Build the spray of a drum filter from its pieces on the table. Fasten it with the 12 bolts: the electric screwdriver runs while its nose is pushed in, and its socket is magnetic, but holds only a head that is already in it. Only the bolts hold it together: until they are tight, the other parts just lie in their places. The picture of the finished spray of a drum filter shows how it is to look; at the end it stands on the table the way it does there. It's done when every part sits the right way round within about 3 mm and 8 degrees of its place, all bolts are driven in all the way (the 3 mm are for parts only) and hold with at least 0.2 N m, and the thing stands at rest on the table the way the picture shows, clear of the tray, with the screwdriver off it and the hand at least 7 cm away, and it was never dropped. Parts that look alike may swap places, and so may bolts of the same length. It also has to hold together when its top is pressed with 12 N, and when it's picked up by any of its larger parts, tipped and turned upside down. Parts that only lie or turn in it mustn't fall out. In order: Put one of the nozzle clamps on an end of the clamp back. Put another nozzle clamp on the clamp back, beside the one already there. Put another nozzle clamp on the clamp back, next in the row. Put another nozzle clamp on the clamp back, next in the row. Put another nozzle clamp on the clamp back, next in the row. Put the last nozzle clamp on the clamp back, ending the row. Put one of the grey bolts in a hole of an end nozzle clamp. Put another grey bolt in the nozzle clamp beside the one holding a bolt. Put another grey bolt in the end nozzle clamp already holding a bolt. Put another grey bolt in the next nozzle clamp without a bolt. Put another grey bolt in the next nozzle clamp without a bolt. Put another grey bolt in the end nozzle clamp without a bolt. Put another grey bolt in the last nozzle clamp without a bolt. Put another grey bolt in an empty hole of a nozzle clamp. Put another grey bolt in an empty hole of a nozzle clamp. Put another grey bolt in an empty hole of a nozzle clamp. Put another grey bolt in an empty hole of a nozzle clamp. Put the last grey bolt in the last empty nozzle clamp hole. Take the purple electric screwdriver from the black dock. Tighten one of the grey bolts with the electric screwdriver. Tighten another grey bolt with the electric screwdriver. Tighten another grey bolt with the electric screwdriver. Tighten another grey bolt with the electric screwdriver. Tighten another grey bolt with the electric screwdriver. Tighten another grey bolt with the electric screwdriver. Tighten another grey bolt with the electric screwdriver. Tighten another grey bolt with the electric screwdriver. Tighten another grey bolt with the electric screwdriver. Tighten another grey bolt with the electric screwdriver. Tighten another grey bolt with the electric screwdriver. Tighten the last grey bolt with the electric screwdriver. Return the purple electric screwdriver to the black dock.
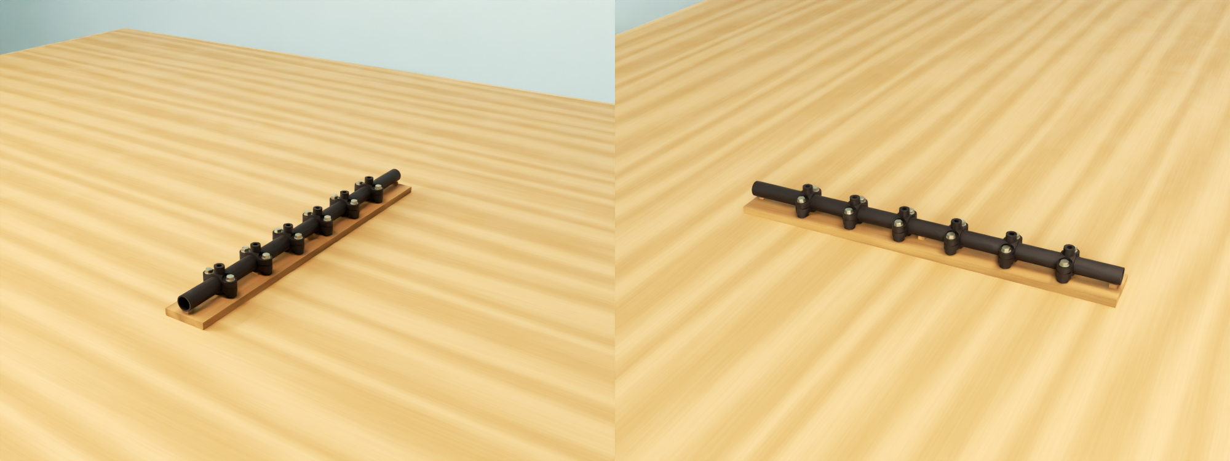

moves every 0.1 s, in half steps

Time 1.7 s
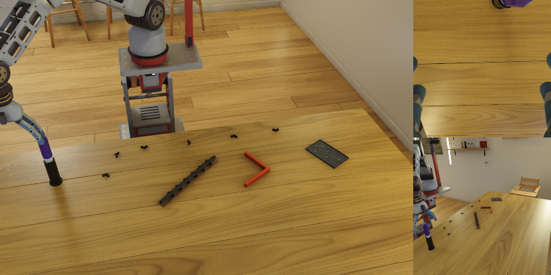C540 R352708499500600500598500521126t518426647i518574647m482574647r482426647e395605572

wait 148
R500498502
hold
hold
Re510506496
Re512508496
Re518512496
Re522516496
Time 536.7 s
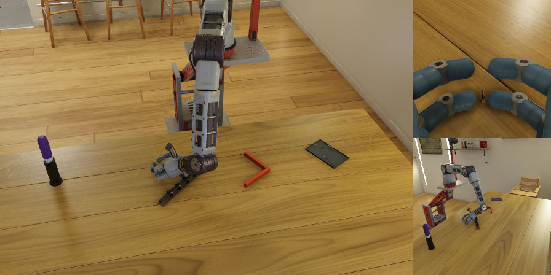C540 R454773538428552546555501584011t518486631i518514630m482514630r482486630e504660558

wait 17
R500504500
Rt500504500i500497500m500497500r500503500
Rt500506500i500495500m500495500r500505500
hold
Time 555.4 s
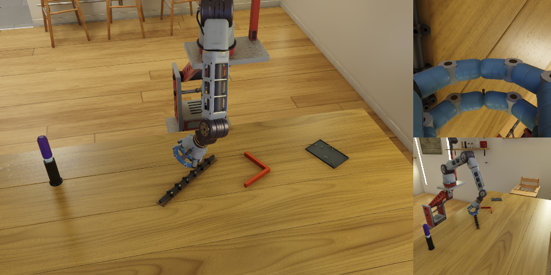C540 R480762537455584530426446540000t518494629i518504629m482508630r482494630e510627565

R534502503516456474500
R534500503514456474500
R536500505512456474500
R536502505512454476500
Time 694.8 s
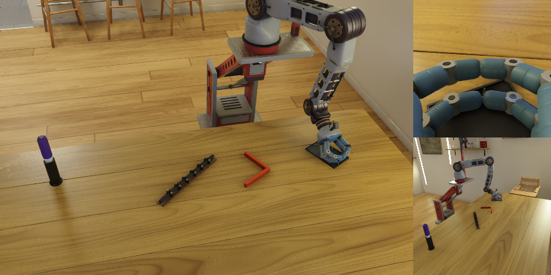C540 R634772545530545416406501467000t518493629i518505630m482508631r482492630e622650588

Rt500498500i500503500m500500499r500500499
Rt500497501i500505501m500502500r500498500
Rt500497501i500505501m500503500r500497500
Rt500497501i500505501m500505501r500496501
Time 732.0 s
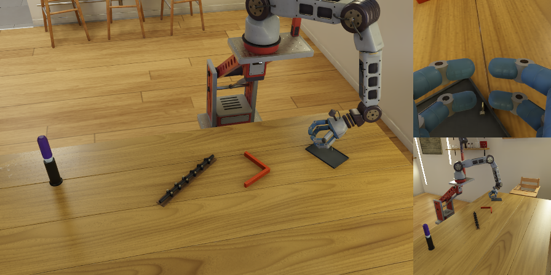C540 R610768574415552492489497599011t518486631i518514631m482514631r482486631e639647602

R508510502508500502500
R508510500508502502500
R508508500508502500500
R506508500
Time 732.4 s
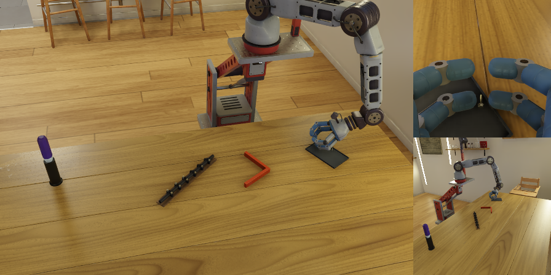C540 R611770574415552496489491599011t518486631i518514631m482514631r482486631e639650602

R502508500502500500500
R500506500
hold
R500502498
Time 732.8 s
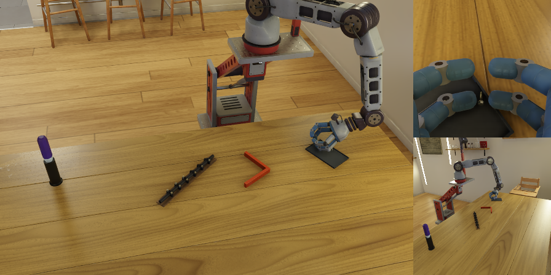C540 R612771574415552496489490599011t518486631i518514631m482514631r482486631e639651602

R500504500
R500504500
R500504500
R500504498
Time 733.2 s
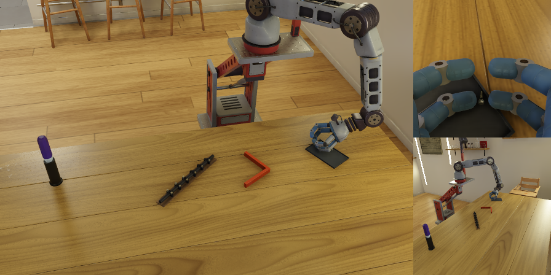C540 R612772574415552496489490599011t518486631i518514631m482514631r482486631e639652602

R500500500
hold
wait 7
Rt500504500i500497500m500497500r500503500
Rt500506500i500495500m500495500r500505500
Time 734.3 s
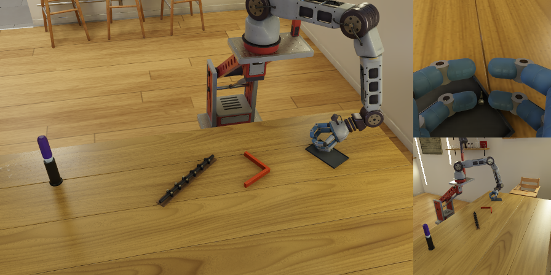C540 R612772574415552496489490599008t518488631i518513631m482513631r482487631e639652602

Ri500495500m500495500r500505500
Rt500504500i500495500m500495500r500505500
Rt500503500i500495500m500495500r500505500
Rt500504500i500495500m500495500r500505500
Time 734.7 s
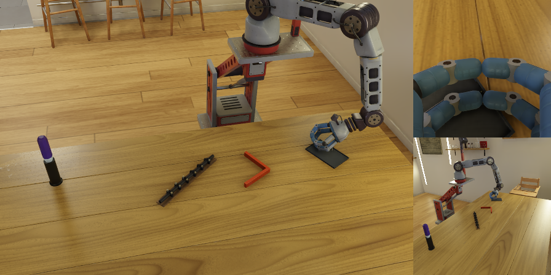C540 R612772574415552496489490599000t518493631i518507631m482508631r482493631e639652602

Rt500500498i500498498m500498498r500502498
Rt500502497i500496496m500496496r500505496
hold
Rt500504498i500494497m500494497r500506497
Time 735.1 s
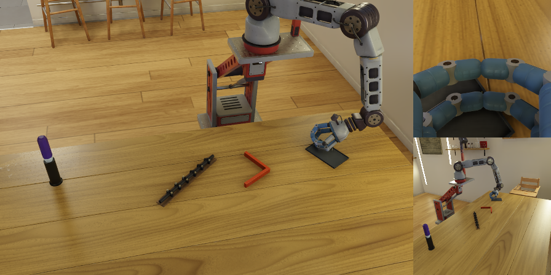C540 R612772574415552496489490599000t518494629i518506629m482507629r482495629e639652602

R500502498500504500500t500503499i500495498r500504498
R502502498496516500500
R504502498494524502500m500495498r500504498
R504502498492530502500
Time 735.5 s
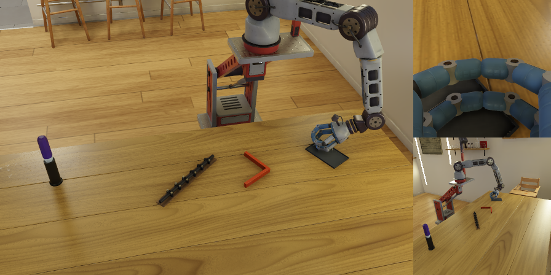C540 R612772574414552504500493600000t518494630i518506630m482506629r482495629e638653600

R504502498492530502500
R504502498492530500500r500504498
R504502498494530500500
R504502498492530502500
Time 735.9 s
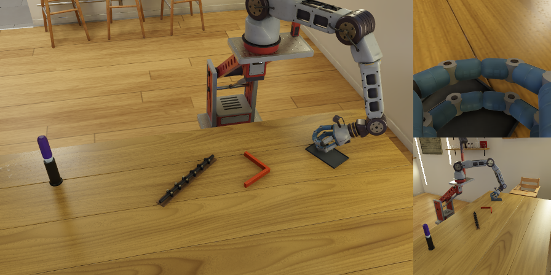C540 R613772574417552519521498598000t518494630i518506630m482506630r482495630e635656597

R502502498494526502500i500496498m500496498
Rt500500499i500499499m500499499r500501499
R500502500498506500500t500497500i500503500m500503500r500497500
Rt500496501i500504501m500504501r500495501
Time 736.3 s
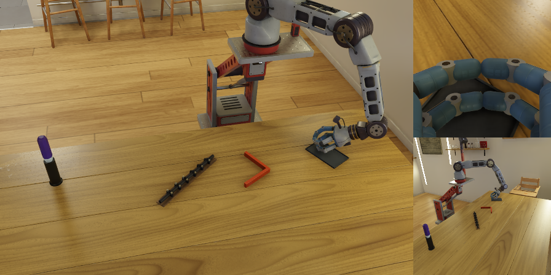C540 R614772574419553525530500595000t518492630i518507630m482507629r482494629e633658595

Ri500504501m500505502r500494502
R500500500m500503501r500496501
Rt500498500i500503500m500503500r500497500
Rt500496500i500504500m500504500r500497500
